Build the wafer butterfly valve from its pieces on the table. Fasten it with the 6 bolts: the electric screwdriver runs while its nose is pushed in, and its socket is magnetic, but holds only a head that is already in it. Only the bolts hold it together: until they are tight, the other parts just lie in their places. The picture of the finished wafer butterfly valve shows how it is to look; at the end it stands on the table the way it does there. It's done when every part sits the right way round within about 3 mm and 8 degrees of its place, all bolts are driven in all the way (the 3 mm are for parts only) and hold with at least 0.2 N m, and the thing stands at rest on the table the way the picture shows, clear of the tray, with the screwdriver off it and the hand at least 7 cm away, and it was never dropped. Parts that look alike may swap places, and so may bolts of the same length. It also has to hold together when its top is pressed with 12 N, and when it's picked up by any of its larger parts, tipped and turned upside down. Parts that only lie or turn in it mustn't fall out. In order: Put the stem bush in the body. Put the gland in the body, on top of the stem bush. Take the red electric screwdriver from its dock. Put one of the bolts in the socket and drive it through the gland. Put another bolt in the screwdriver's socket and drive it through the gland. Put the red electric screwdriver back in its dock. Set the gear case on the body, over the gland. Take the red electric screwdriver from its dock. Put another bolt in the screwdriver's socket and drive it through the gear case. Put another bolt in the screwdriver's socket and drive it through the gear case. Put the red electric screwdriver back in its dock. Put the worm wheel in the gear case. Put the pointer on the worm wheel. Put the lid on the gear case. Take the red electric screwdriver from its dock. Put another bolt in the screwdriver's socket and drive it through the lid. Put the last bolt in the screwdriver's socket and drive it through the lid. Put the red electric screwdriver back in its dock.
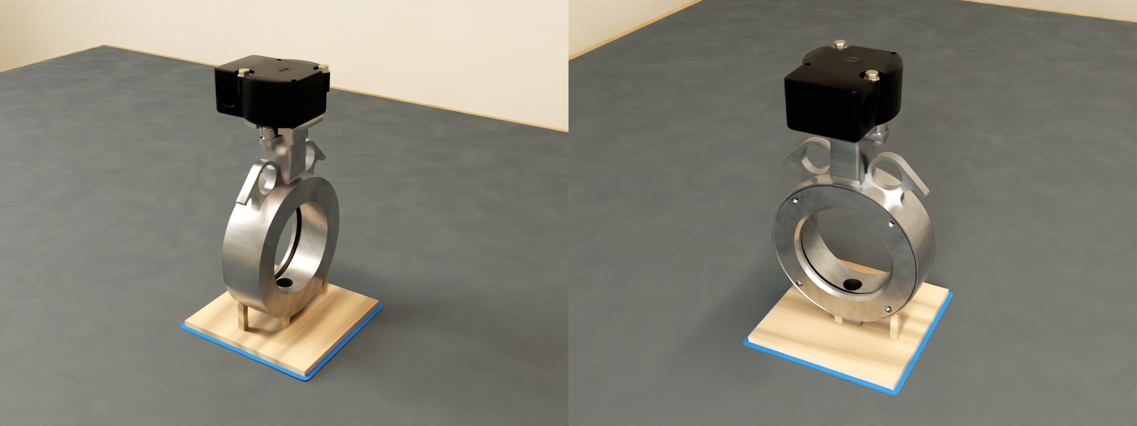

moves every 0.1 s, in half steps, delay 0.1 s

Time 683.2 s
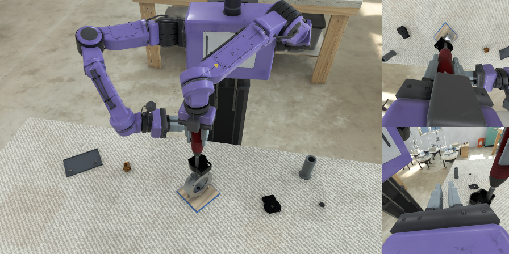C546 R494682433597521512513500401017e406639495 L499672404500600500405500530035e561605457

L498500499e512502489
L501494498
L501484498
L500474500
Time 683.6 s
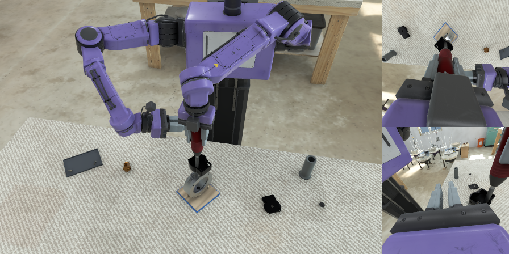C546 R494682433597521512513500401017e406638495 L498671404500600500405500530035e562605456

L500462500
L500448503
L500446503497500500500
L500450503
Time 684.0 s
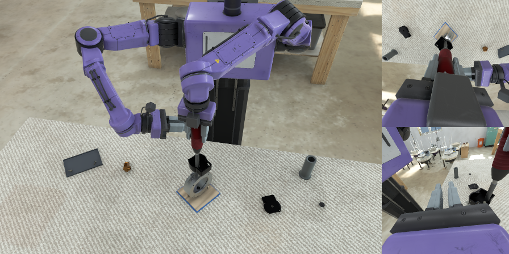C546 R494683432597520512513500401017e406638495 L498666403499600500405499531035e563604456

L500458500
L501470498
hold
L502490501
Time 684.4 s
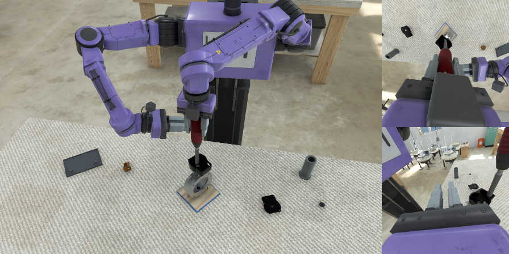C546 R494683432597520512513500401017e406638495 L498660403499600500405500531035e563603457

hold
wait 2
L500498500
hold
hold
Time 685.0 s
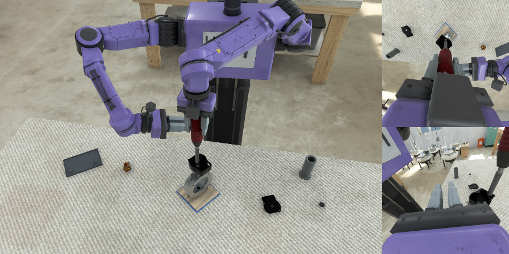C546 R494683432597520512513500401017e406638495 L498660403499600499405500531035e563603458

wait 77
L502496501
L510494503
L525490505
L552482510500502500500e551464504
L579476518500504500500
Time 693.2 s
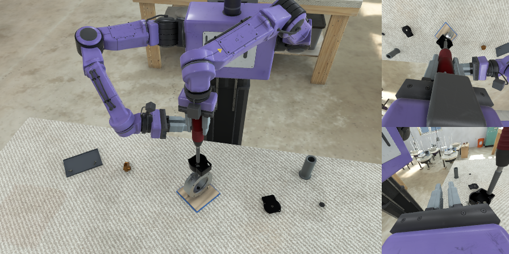C546 R494683432597520512513500401017e406638495 L500659404499600499405500531035e564602458

L608468524500506500500
L628464528
L641472532503506500500
L645484534503508500500
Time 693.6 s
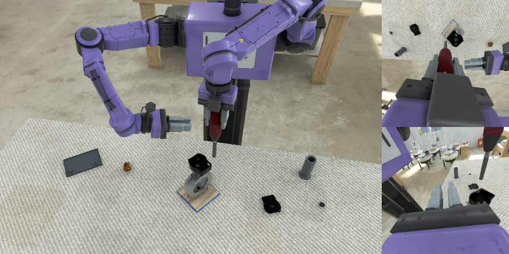C546 R494683432597520512513500401017e406639495 L515655407499600499406500533035e577593460

L646506535e632462534
L645524534501508498500
L646538533501508498500
L647546531
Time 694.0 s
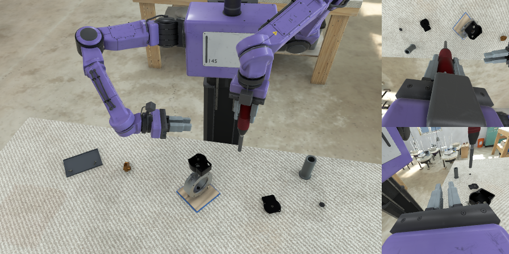C546 R494683432597520512513500401017e406639495 L536656411499600499407499536035e596586466

L647550531501508498500e623506534
L644552531
L641552532500508500500
L639554532
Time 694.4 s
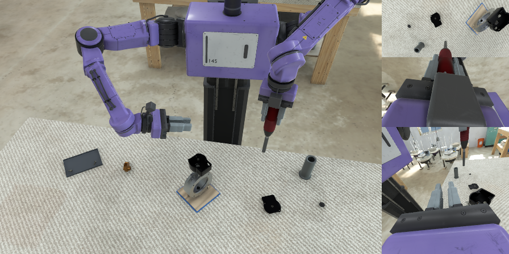C546 R494683432597520512513500401017e406639495 L560665416499600499408500540035e618586472

L640552533500508500500e617538545
L642552534501506498500e631562541
L643552533501508498500e649596538
L643552533e656630539
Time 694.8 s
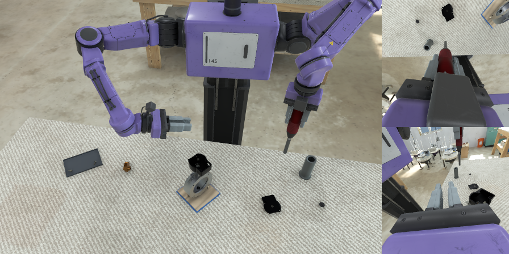C546 R494683432597520512513500401017e406639495 L578672420499600499409499543035e632590478

L636550529501506498500e646652541
L623546526501506498500e628670544
L597536522501506498500e596660535
L568526516e566636525
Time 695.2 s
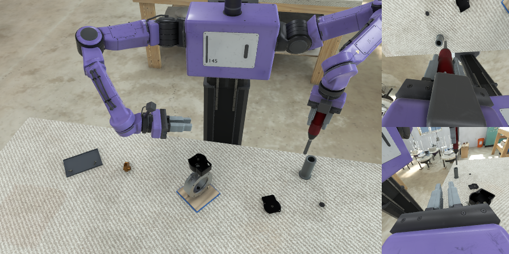C546 R494683432597521512513500401017e406639495 L598679425499600499411499545035e654610484

L542516509
L522508505
hold
hold
